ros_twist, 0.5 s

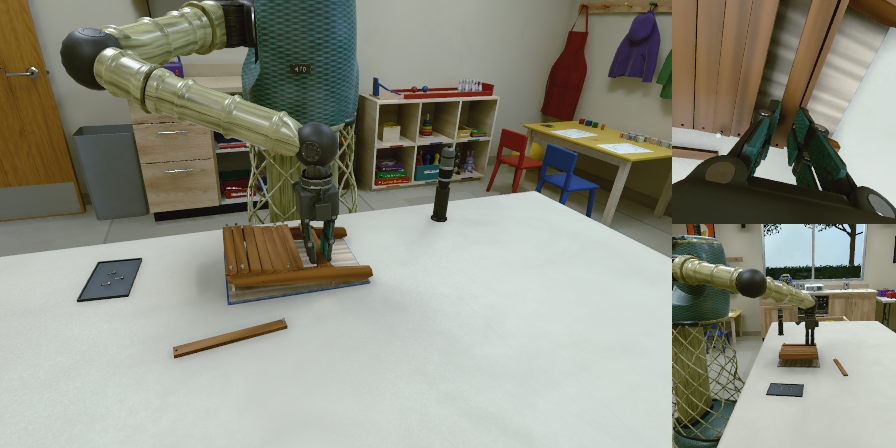R 701 33 73, -1 2 -100, -21 98 2, 20. Base. Camera 1463 4 517, -89 8 -45, 8 100 2

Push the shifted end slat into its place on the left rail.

twist: {linear: {x: 0.001, y: -0.004, z: -0.002}, angular: {x: 0.00, y: 0.00, z: -0.04}}
gripper: {position: 0.000}
cmd_vel: {linear: {x: 0.000, y: 0.000}, angular: {z: 0.000}}
